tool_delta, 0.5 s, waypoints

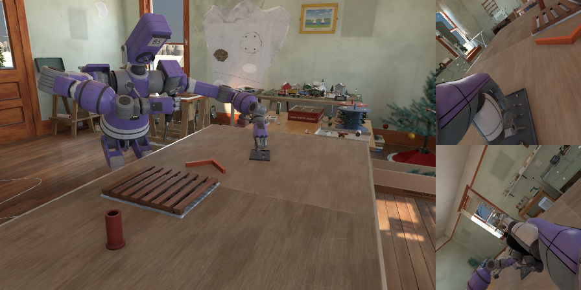R -154 186 1230, 49 0 87, 87 0 -49, 0, tips 69 94 79, 21 34 76, 5 31 65, -11 31 66. L 203 453 1393, 1 99 -10, -9 10 99, 0, tips 18 -36 106, 18 -58 108, 7 -43 74, -10 -41 66. Base. Camera 1237, 1 29 96, 100 -2 0

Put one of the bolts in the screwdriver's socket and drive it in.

R500500500500499500500t494502500i500499495m500502496r500500496 L515502524497501515500t500500501i500500500m500500500r500500500 B500500500
